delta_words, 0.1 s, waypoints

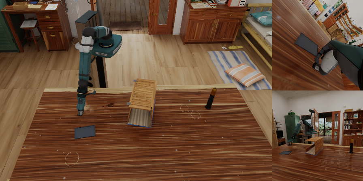R -394 1214 1014, -13 99 -9, -8 -10 -99, 0, tips 18 38 106, 19 51 108, 7 43 72. Base. Camera 1282, 1 69 73, 100 -1 0

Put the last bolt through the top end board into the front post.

R left 20 away 2 cw 1t500499500i500500499m500500500 B501500500
